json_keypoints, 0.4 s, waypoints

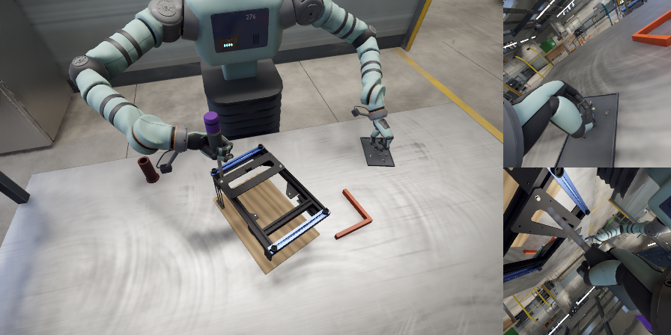R 572 -109 279, 70 69 -19, -72 66 -21, 0, tips 31 55 85, 16 28 62, 4 27 61. L 434 435 29, 21 -15 -97, -91 -40 -14, 0, tips 15 -34 89, 16 -45 91, 6 -37 55. Base. Camera 993 -133 744, -63 10 -77, 20 98 -4
{"right": {"points": [488.4, -191.8, 302.0, 579.0, -115.2, 281.4, 564.6, -101.9, 277.3], "thumb": [30.5, 54.9, 85.3], "index": [16.1, 28.2, 62.2], "middle": [4.5, 27.0, 61.5]}, "left": {"points": [408.5, 452.4, 144.6, 424.7, 430.7, 27.2, 442.8, 438.6, 30.0], "thumb": [15.0, -33.7, 89.4], "index": [15.8, -44.7, 91.4], "middle": [5.5, -36.7, 55.4]}, "base": [0.0, 0.0, 0.000]}

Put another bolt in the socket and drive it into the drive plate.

{"right": {"points": [478.6, -194.3, 319.3, 570.0, -118.0, 300.9, 555.7, -104.2, 298.6], "thumb": [27.8, 59.8, 82.5], "index": [17.5, 38.0, 46.0], "middle": [5.0, 39.0, 46.5]}, "left": {"points": [423.7, 406.3, 167.8, 445.6, 373.2, 54.1, 464.2, 381.2, 57.2], "thumb": [15.0, -35.9, 87.8], "index": [16.0, -43.0, 90.5], "middle": [5.5, -36.7, 55.6]}}
